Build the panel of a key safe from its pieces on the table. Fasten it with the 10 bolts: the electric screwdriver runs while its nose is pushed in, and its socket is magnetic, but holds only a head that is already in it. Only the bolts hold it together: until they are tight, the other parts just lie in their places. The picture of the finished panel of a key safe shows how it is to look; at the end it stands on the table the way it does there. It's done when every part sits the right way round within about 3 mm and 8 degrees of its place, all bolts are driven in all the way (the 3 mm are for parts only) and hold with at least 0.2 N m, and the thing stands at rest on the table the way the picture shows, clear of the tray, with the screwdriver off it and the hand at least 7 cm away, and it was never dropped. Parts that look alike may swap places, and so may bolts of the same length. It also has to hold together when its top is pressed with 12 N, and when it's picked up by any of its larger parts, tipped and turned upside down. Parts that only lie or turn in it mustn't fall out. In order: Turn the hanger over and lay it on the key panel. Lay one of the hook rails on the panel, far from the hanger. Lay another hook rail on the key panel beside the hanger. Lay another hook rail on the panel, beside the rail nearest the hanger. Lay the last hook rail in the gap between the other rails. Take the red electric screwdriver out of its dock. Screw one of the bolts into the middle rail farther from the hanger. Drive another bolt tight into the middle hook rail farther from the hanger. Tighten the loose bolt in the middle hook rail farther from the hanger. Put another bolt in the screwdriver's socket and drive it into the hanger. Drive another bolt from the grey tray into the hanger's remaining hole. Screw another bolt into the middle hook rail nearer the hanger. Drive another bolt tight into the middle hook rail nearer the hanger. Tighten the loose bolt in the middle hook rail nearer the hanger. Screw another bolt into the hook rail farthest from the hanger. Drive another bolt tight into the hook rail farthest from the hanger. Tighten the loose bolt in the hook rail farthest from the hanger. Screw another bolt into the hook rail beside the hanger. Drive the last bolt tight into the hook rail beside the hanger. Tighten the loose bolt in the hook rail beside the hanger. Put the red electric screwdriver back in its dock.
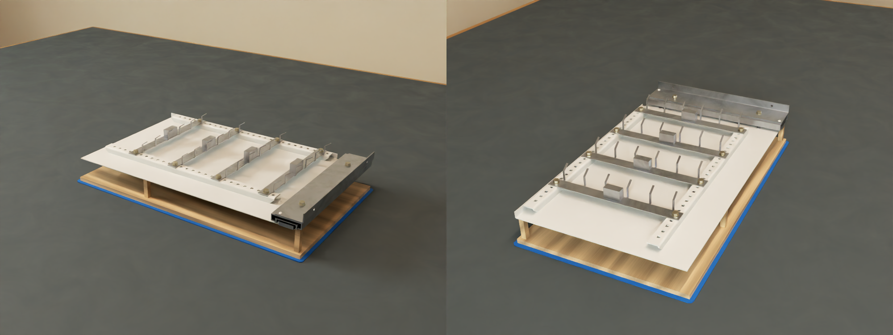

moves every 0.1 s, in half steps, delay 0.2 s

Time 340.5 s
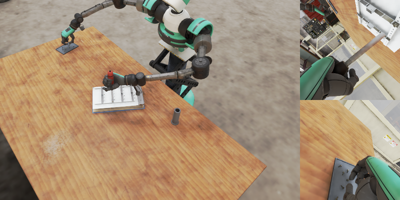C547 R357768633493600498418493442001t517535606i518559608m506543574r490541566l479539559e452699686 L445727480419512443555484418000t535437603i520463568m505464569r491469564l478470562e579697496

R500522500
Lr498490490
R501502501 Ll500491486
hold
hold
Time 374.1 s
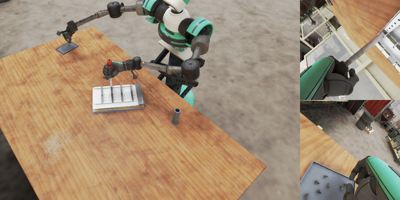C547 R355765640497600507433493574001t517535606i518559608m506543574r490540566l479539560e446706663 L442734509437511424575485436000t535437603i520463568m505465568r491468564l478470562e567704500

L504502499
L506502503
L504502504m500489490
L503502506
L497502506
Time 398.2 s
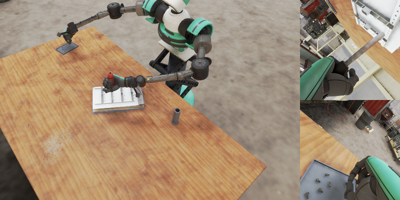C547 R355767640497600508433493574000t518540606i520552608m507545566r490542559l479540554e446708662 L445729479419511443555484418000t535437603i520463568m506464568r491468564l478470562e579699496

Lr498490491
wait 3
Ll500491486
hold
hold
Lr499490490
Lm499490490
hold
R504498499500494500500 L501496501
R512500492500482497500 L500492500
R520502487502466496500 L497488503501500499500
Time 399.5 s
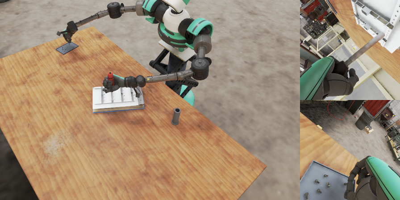C547 R355765640497600508433493574000t518540606i520552608m507545566r490542559l479540554e446707663 L445729479419511443555484418000t535437603i520463568m505464568r491468564l478470562e579699496

R530502480502452496500 L494488505503498497500
R533502477504442496500 L490492510509498495500
R536502474504438496500 L481494515514496492500
R536502474504438496500 L471500519519494491500
R536502474504440496500 L467506523522494488500m500489491
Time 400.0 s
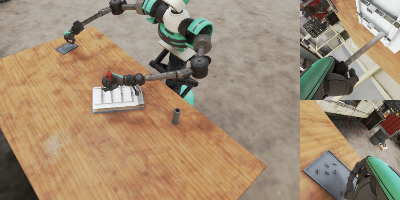C547 R361766636497600510411493545000t518540606i520552608m507545566r490542559l479540554e449706675 L443728480419515443556486418000t535437603i520463568m505464568r491468564l478470562e577696496

R535502473504440496500 L461510526526492487500
R536502472504438496500 L458510528529492487500
R536502474504438499500 L455516531532490487500
R538502476504438499500 L454516530532490487500
R538500476504438499500 L454516530533490488500
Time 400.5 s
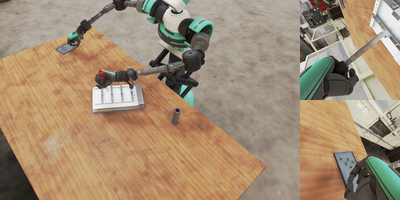C547 R369767629495599512400495498000t518540606i520552608m507545566r490542559l479540554e453703687 L435731485425532443559496420000t535437603i520463568m505464568r491468564l478470562e565688499

R539502474506440500500 L454516527533492491500
R539502474504440502500 L457516530531492493500
R538502476504438502500 L459516533530492494500
R536500477504438502500 L462514538528492495500
R536500477504440502500 L465518538528492498500
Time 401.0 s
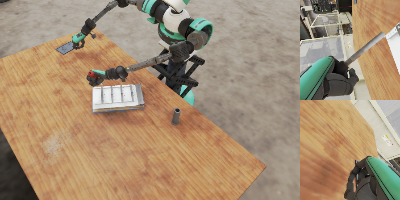C547 R380768622487598512418497442000t518540606i520552608m507545566r490542559l479540554e458700694 L422737493433556450566514427000t535437603i520463568m505464568r491468564l478470562e549682509

R535502476503440503500 L467522541526494498500r499490490
R535502476504438504500 L472524543524494499500
R535502476504438504500 L474522546520494501500
R538502476503438503500t501502499 L479520545520494501500
R538504476501438504500i500497498 L481520547518496502500
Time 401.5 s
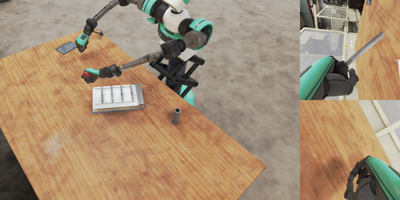C547 R389768616478597508460498408000t518540606i520552608m507545566r490542559l479540554e460699697 L414743504437567461571529436000t535437603i520463568m505464568r491468564l478470562e538684517

R536504477501438504500e493500490 L483520549515496502500
R536502477501438504500 L487520553513498502500
R535500476500438506500 L491518555510498502500
R538506476500438506500 L497522555510498502500
R538502476500438506500 L497520555510498502500
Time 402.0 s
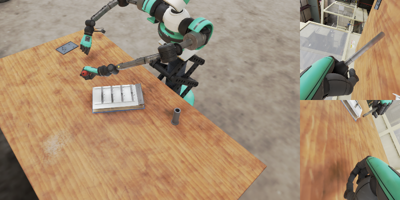C547 R397769610473596496513499401000t518540606i519552608m507545566r490542559l479540554e459699695 L409749516437571468573538443000t535437603i520463568m505464568r491468564l478470562e535692520

R536502477500438506500 L497518555507498502500e511574498
R536502477498438507500e483512473 L499518558506498500500
R535504476497440506500 L499520558506500500500m500490490
R535500476497440506500t500502499 L498514557506500503500
R535506479498438504500 L501518559
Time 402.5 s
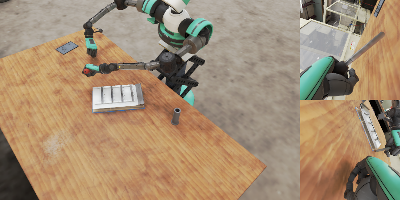C547 R407770603474595480562501421000t518540606i519552608m507545566r490542559l479540554e455703690 L408755530438573471574542447000t535437603i520463568m505464568r491468564l478470562e537709520

R535504479497438506500 L502518555504498502500
R532504476496438504500 L501516554504498502500
R532504476496440504500 L501518551506498500500
R529506476496444501500 L501516545
R526510478496450501500e485510451 L501514540503500500500
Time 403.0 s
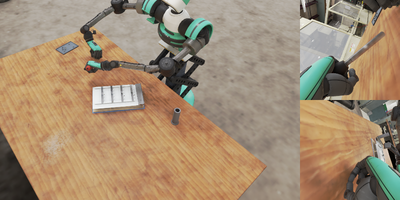C547 R415771597485593466593502464000t518540606i519552608m507545566r490542559l479540554e451707681 L408759544437573474573545449000t535437603i520463568m506464568r491468564l478470562e538722525

R519512485499464501500 L500512533501500501500
R510514493499482501500 L502512528
R504510499t499502499 L502508526m500489491
R501506501 L504508521
L502506520
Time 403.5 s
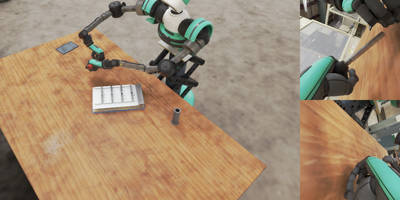C547 R420774593495591460600503495000t518540606i519552608m507545566r490542559l479540554e448710671 L408764553437573475573546450000t535437603i520463568m506464568r491468564l478470562e537729531

L502504514
L502504511
L503504509
L501502507
hold
